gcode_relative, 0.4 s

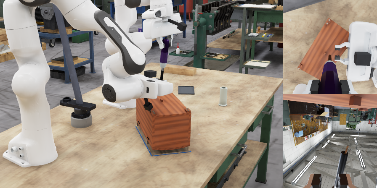R 435 -31 283, 25 96 -7, -97 25 0, 24. L 444 -3 431, 15 -4 -99, -26 -97 0, 28. Camera 1131 -1455 757, -46 83 -32, 88 48 -1

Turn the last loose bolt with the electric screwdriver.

T2 G91 G1 X0.0 Y0.0 Z0.0 A0.0 B0.0 C0.0 S0.1
